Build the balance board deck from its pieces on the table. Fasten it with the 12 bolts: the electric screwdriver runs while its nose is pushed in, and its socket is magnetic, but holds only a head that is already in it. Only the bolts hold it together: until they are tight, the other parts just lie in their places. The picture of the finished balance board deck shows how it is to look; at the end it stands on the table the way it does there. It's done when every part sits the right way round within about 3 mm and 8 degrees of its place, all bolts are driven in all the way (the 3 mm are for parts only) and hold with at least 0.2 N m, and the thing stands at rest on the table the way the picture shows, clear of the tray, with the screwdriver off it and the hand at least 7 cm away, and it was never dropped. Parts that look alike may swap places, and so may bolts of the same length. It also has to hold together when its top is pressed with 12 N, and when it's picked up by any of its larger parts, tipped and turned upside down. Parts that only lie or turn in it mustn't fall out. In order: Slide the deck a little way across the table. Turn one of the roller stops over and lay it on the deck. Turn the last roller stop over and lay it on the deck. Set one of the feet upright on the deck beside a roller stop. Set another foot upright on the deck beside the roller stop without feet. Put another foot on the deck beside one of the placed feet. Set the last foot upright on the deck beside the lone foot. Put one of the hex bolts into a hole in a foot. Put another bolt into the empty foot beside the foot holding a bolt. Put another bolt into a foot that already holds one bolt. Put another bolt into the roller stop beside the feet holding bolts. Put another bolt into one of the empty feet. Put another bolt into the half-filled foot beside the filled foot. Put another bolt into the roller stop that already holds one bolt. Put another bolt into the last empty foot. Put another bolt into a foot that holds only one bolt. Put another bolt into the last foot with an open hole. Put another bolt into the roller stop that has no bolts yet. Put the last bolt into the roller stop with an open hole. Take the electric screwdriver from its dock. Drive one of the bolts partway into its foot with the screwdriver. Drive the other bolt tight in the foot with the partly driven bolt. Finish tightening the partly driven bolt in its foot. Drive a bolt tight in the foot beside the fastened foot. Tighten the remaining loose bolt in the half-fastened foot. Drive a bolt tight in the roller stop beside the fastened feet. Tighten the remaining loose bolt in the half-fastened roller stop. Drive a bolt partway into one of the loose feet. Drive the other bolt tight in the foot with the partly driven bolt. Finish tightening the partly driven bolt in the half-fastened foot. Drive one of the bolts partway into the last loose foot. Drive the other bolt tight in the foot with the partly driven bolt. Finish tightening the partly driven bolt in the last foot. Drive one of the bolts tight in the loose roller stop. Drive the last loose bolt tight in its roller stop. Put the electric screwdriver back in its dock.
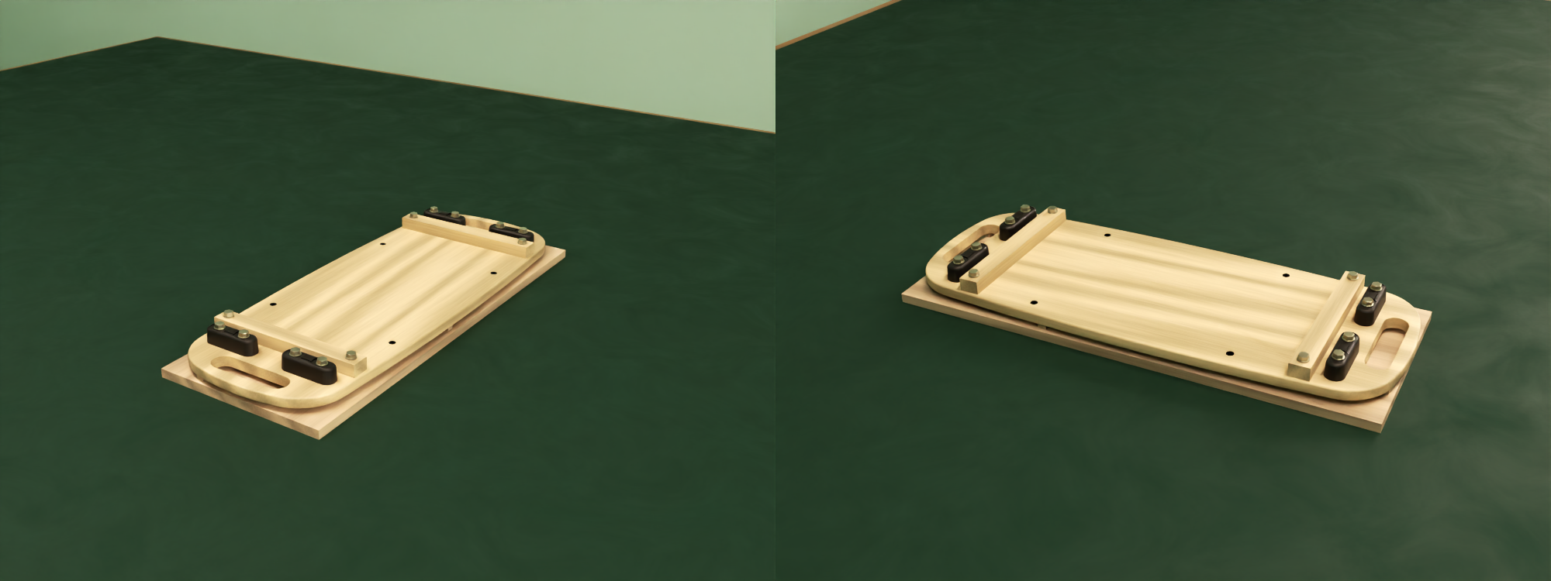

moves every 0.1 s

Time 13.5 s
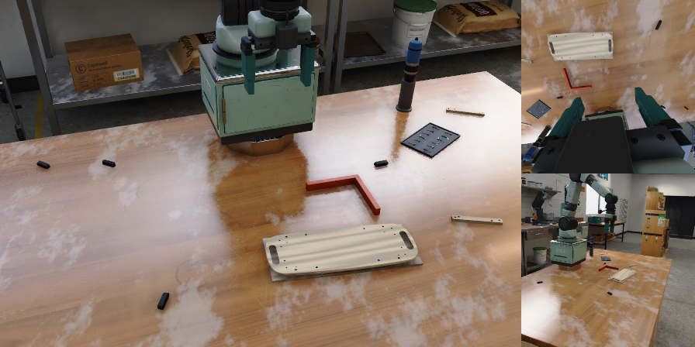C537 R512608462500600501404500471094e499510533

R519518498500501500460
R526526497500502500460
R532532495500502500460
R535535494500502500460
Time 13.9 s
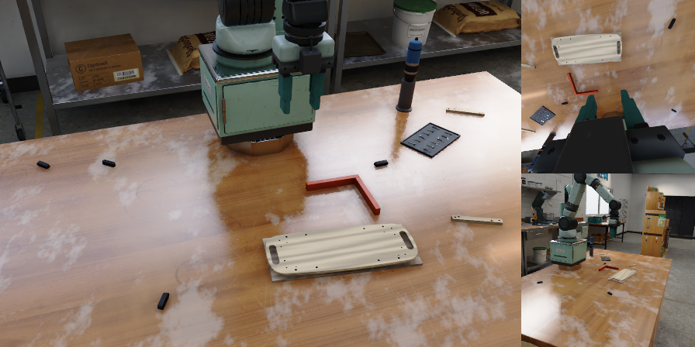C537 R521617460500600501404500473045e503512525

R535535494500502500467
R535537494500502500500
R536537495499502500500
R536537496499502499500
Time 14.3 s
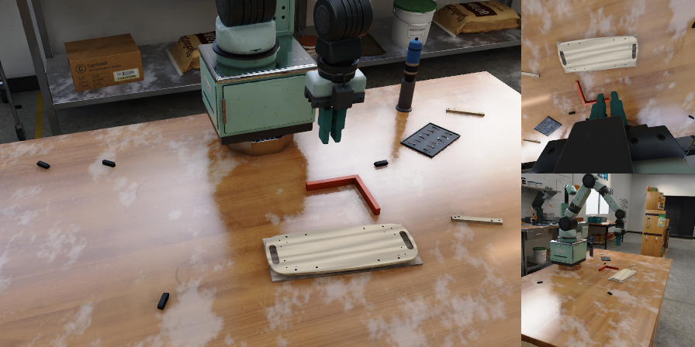C537 R537634458499600501403499476012e511519513

R537536495500502499500
R538537494500502499500
R538536494499502500500
R539538495499503500500
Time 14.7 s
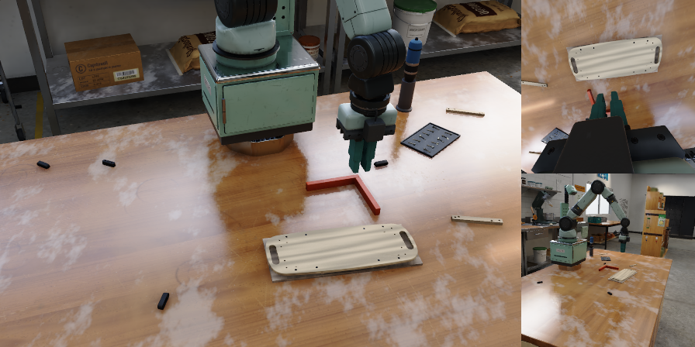C537 R553649455499600500402499479012e523528503

R538538495500503500500
R536537494
R536536494500502499500
R535536494499502499500
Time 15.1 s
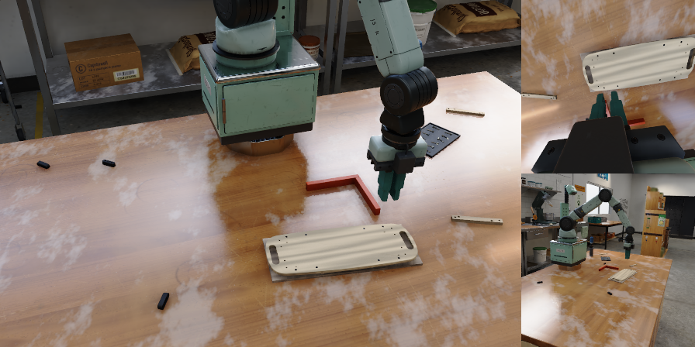C537 R566663453499600501402500482012e535542496

R534535494499502500500
R530533494500502500500
R523529495
R516524497
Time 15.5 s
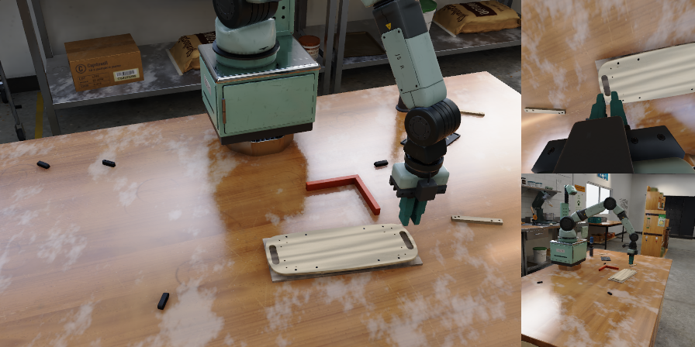C537 R578677451499600501401499485012e545556492

R511518499499501499500
R506512500
R502506500
R500502499500500500500
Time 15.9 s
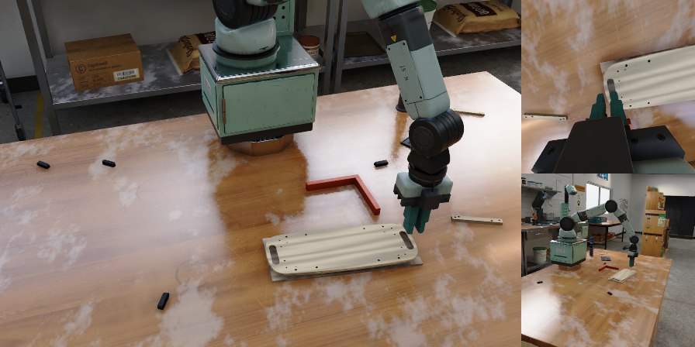C537 R581682450500600500401500486012e548560491

hold
hold
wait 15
R500501501
R501506501
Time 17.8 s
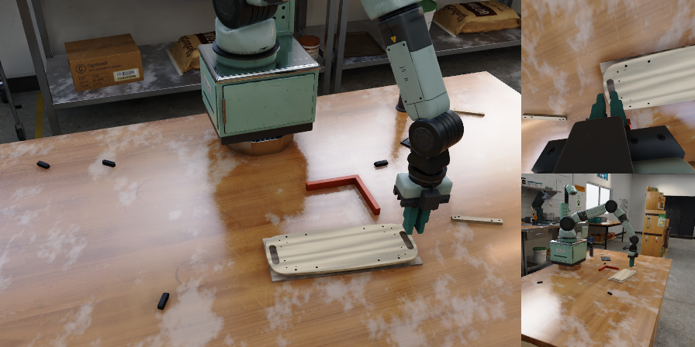C537 R581682450500600500401500486012e548561491

R501512502
R502515502
R502514501
R502510500
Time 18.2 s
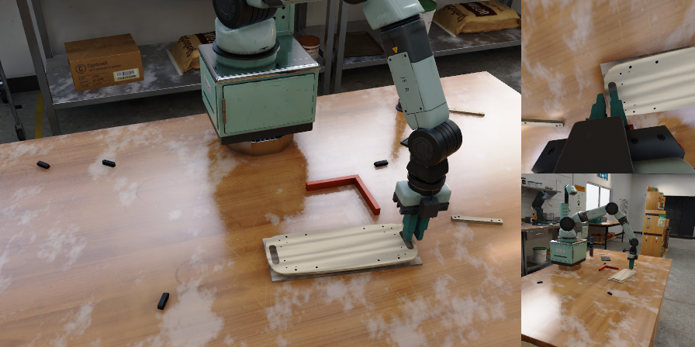C537 R582688451500600501401500486012e550565490

R501506500
hold
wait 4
R500501500
R500504500
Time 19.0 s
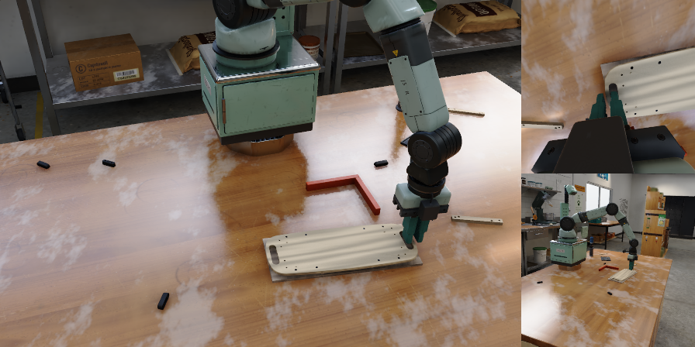C537 R582689451500600500401500486012e550566489

R500506500
R500506500
R500504500
hold
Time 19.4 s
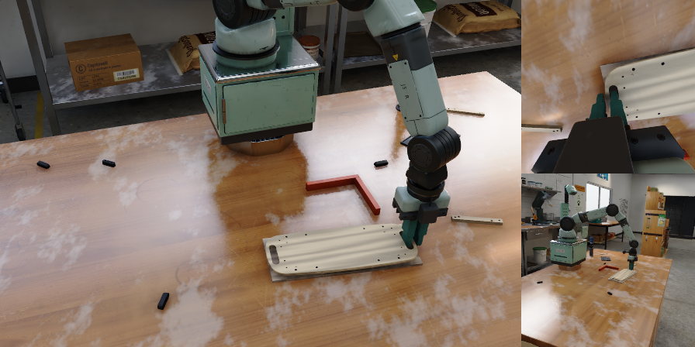C537 R582691451500600500401500486012e550568489

R500500500499499500500
R500500500
R500500500500500500500
R499500500500500500488
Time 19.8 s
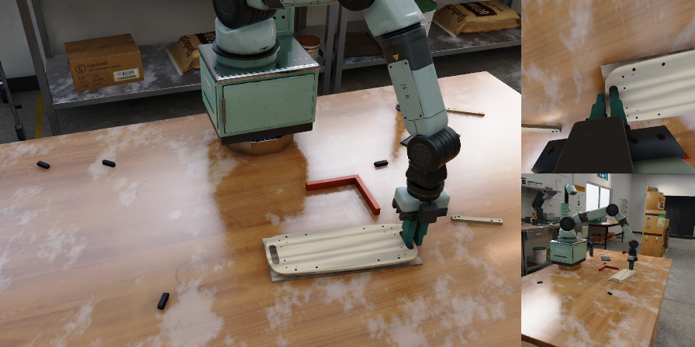C537 R582691451500600500401500485012e551568489

R500500500500500500500
R500500500
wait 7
R499500500
R498500501
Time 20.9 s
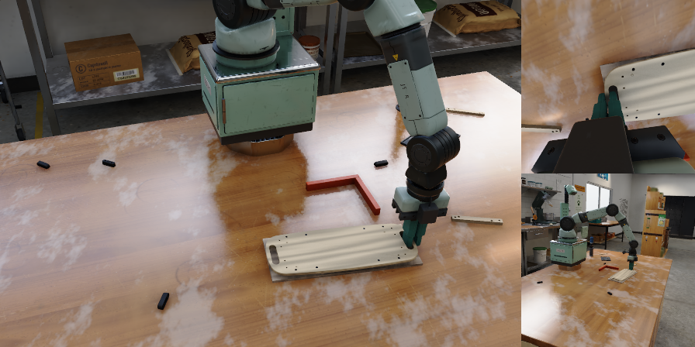C537 R582691451500600500401500485008e550567489

R495499501
R492499501
R490498500
R488499501
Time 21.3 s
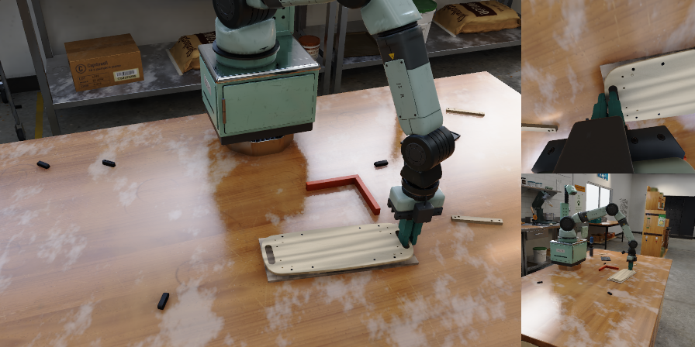C537 R579691451500600500401500485008e549566489

R487499501
R486499502
R486499502
R488499502
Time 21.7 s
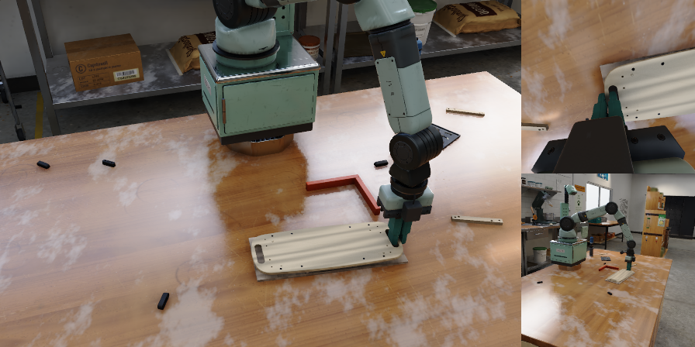C537 R574691452500600500401500485008e546564488

R490499501
R493499501
hold
R498500500
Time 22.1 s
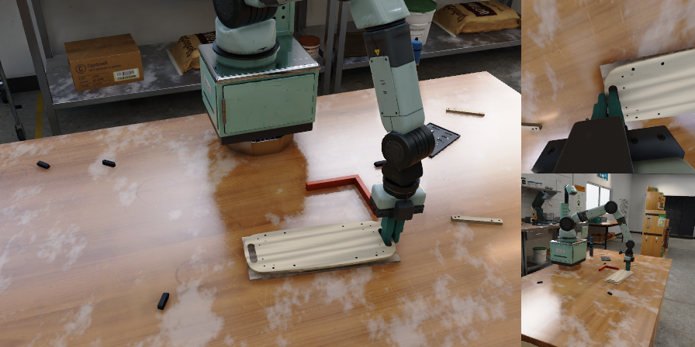C537 R571691453500600500401500485008e545563487

R499500500
hold
hold
R500499500500500500514
R500499500500500500505
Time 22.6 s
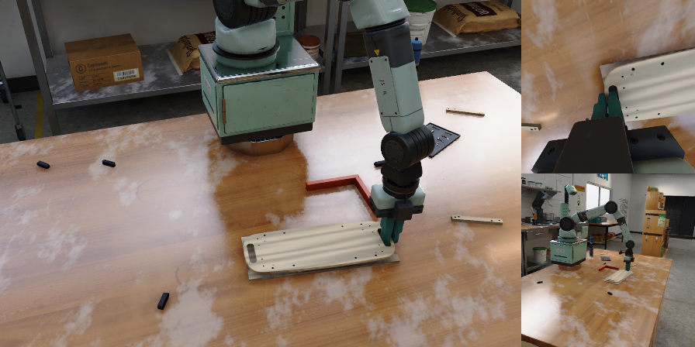C537 R571691453500600500401500485008e545563487

hold
hold
hold
hold
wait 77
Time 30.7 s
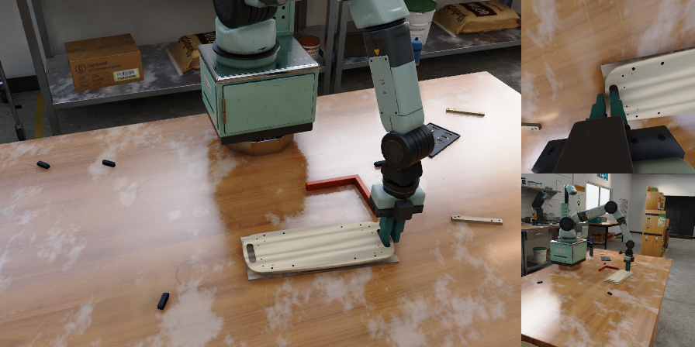C537 R571691453500600500401500485013e545562487

R500498500
R501495500
R504492500500499500500
R508489501500497500509
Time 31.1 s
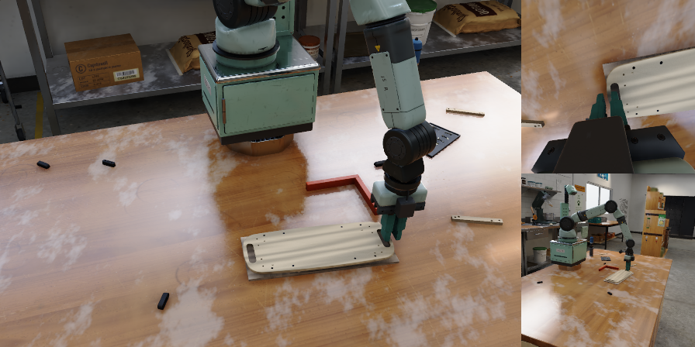C537 R571689453500600500401500484013e545561488

R516484501500493500500
R525480500500489500500
R533479500500485500500
R539481500500482500500
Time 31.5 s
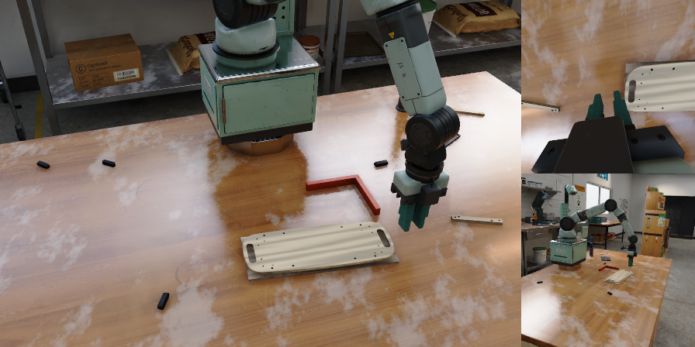C537 R583680453500600500406500467022e547559491

R543484502500481501500
R543487505500481501500
R544489508500480500500
R541492509500480500500
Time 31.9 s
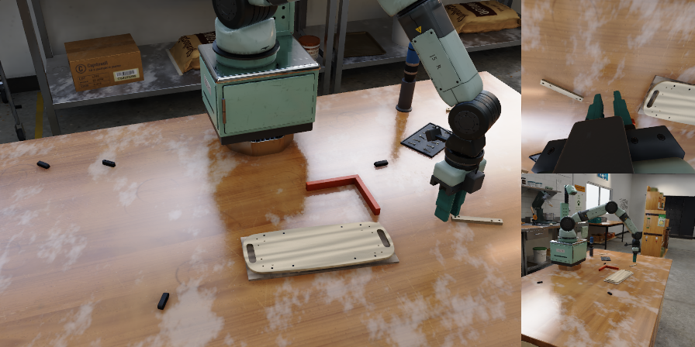C537 R598676454499600500416499445022e553562494

R538495512500480500500
R537497515500480500500
R534500519500480500500
R534500523500480499500
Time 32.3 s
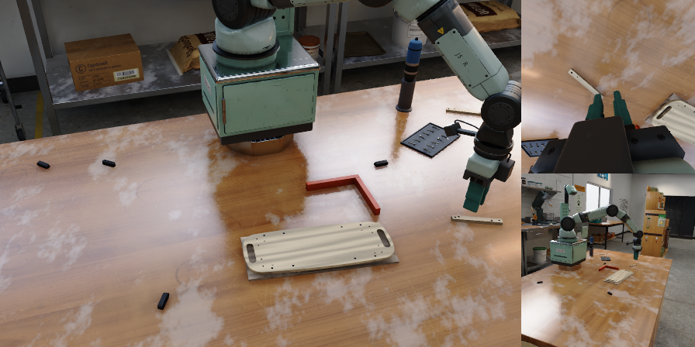C537 R615674461499600500438499422022e559567497

R531503527500480499500
R530505531500480500500
R528509534500480500500
R527511535500480500500
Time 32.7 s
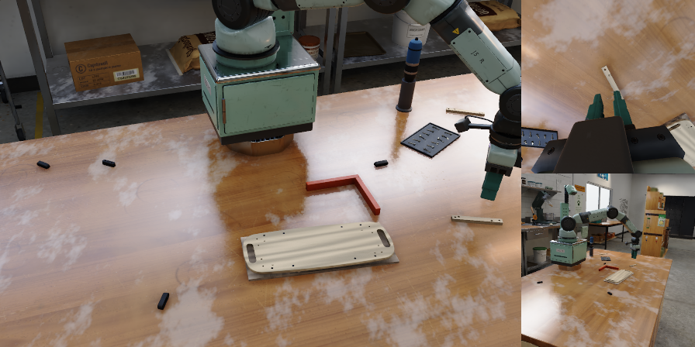C537 R626676472500600500459500409022e565572502

R524515535500481500500
R520517534500483500500
R515516528500487500500
R511513520500491500500
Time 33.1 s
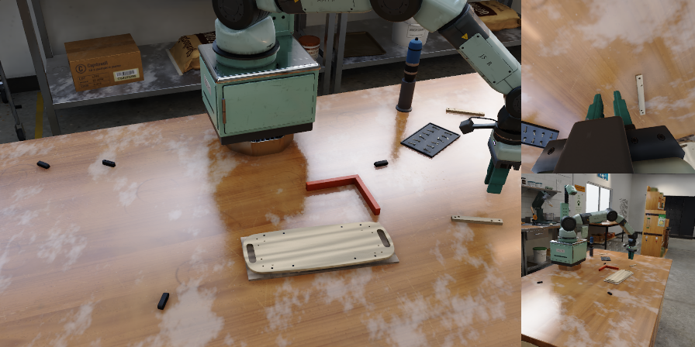C537 R635682486499600500482500402022e571578508

R507510512500494500500
R504506506
hold
hold
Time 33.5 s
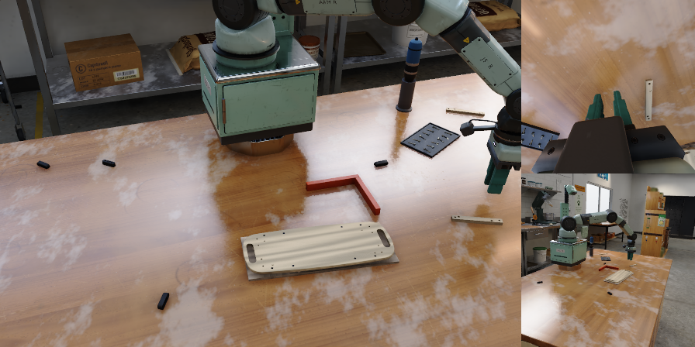C537 R637685489499600500488500401022e572580510

R500500500
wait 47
R499500498500499498500
R497499496500500496505
R496498493500500493500
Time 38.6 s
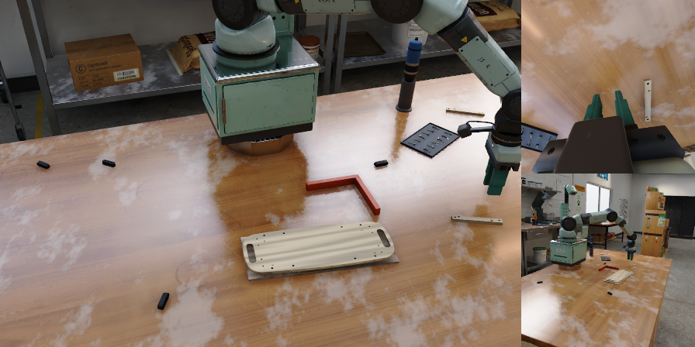C537 R636685488503600500488500401027e571579509

R495498491499500489500
R492500487498500486497
R490500486498500484500
R489500484498500482500
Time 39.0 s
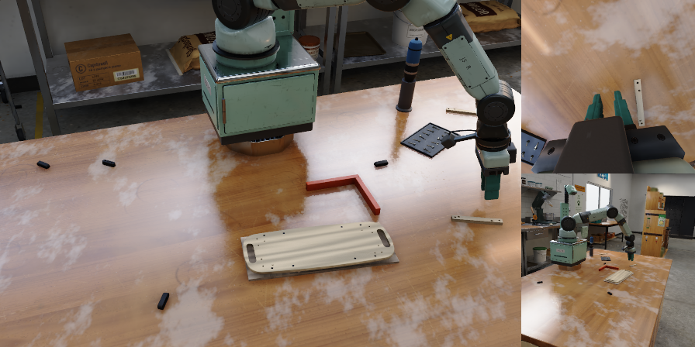C537 R633685483523597497488500401024e565571503

R489500484498500481500
R489501484498500481500
R489501485498500481500
R488502485498501481500
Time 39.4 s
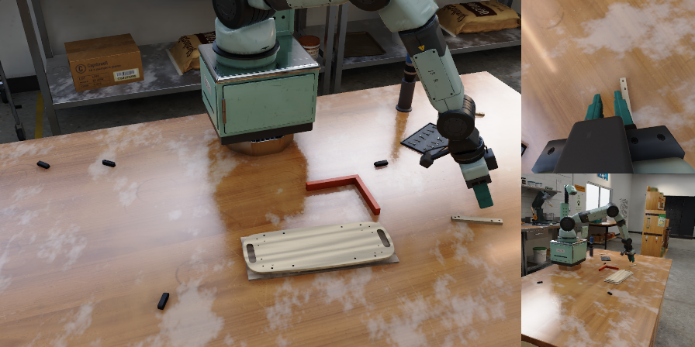C537 R629685477545589494488500401024e555567493

R489503485498500482500
R491504486498500484500
R493505487499500486500
R494506491499500489500
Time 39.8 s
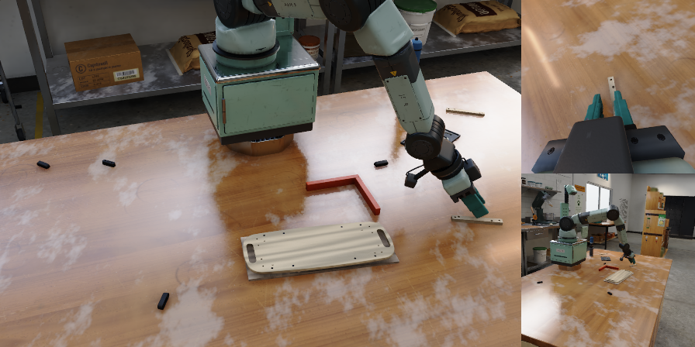C537 R624687471566575492487500401024e544572482

R495507493499500492500
R497507497
R498506498
R500504499
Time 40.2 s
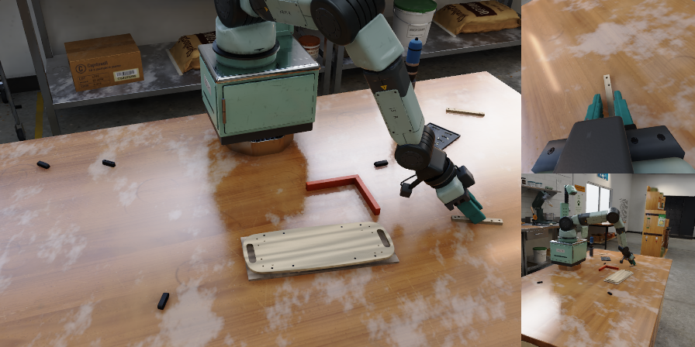C537 R623689470570571491487500401024e541577479

hold
R500501500
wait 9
R500501499
R501502499
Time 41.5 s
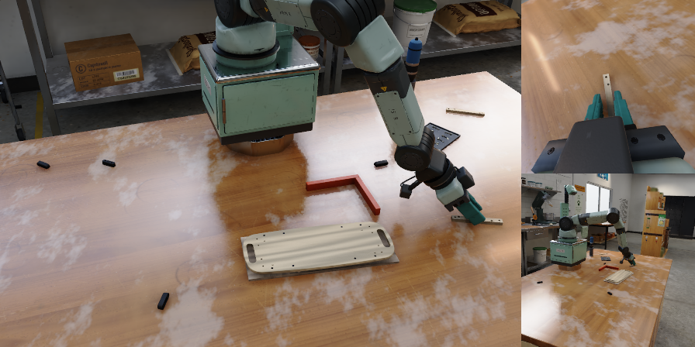C537 R623690470570571491487500401024e541578478

R501502499
hold
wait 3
R500500500500500499476
hold
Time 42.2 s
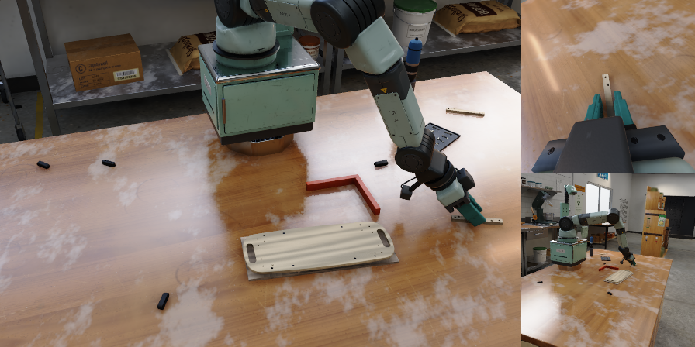C537 R624690470570571491487500401024e541579478

R500500500500500500500
R500500500
hold
hold
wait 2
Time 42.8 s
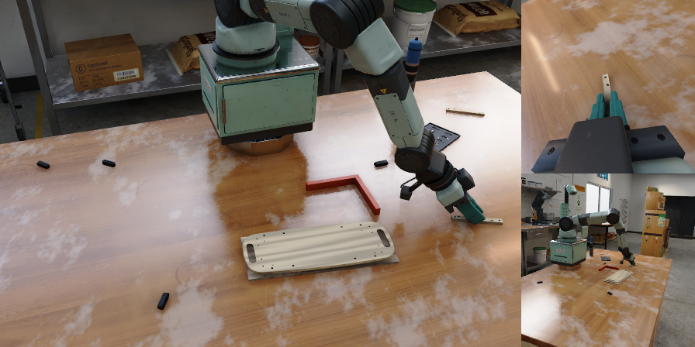C537 R623690470570571491487500401012e541579478

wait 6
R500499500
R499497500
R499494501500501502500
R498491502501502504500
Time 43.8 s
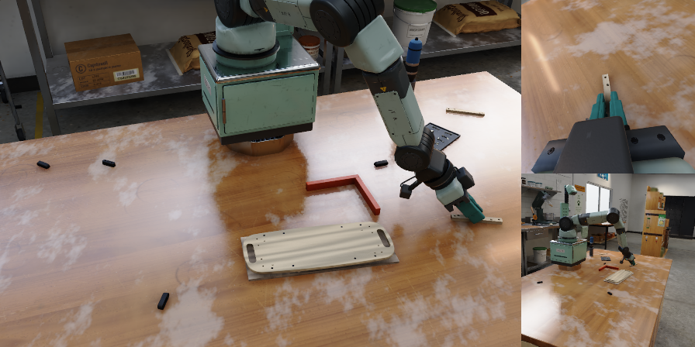C537 R623690470570571491487500401011e541577479

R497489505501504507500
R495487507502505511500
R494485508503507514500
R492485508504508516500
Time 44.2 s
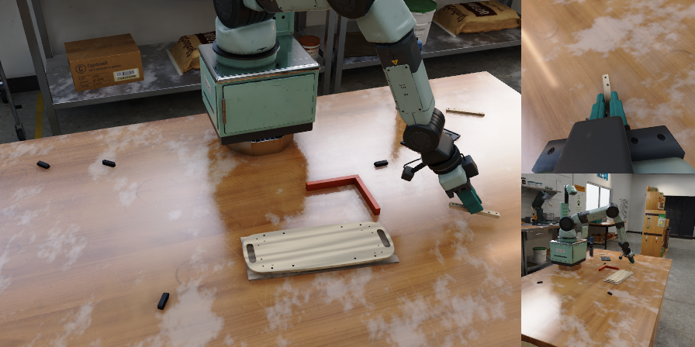C537 R622685472560579489481501402012e547566487

R491486509504509517500
R491487509504509518500
R491489510505509518500
R491491510506509517500
